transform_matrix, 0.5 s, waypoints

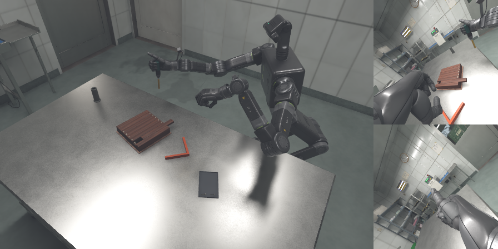R 803 -45 294, 76 65 3, 65 -76 -1, 0, tips 65 95 80, 22 42 69, 5 41 70, -12 39 69, -29 46 72. L 488 303 274, 30 -7 -95, -93 20 -31, 5, tips 17 -32 106, 18 -62 108, 6 -43 74, -10 -40 66, -21 -39 60. Base. Camera 558 1288 1059, 1 -73 -68, -100 -2 1
right matrix: -0.011 0.648 0.761 0.803 -0.028 -0.761 0.648 -0.045 1.000 -0.014 0.026 0.294; gripper: 0.000; thumb: 0.065 0.095 0.080; index: 0.022 0.042 0.069; middle: 0.005 0.041 0.070; ring: -0.012 0.039 0.069; little: -0.029 0.046 0.072
left matrix: -0.209 -0.930 0.302 0.488 -0.978 0.197 -0.070 0.303 0.006 -0.310 -0.951 0.274; gripper: 0.005; thumb: 0.017 -0.032 0.106; index: 0.018 -0.062 0.108; middle: 0.006 -0.043 0.074; ring: -0.010 -0.040 0.066; little: -0.021 -0.039 0.060
base: 0.000 0.000 0.000

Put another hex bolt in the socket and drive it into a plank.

right matrix: -0.008 0.648 0.762 0.804 -0.025 -0.762 0.647 -0.046 1.000 -0.014 0.022 0.293; thumb: 0.064 0.095 0.080; index: 0.022 0.043 0.065; middle: 0.005 0.042 0.066; ring: -0.012 0.040 0.066; little: -0.029 0.046 0.071
left matrix: -0.209 -0.930 0.303 0.489 -0.978 0.197 -0.070 0.301 0.005 -0.311 -0.951 0.274; thumb: 0.017 -0.033 0.107; ring: -0.010 -0.040 0.065; little: -0.021 -0.039 0.059
base: -0.015 0.024 -0.052
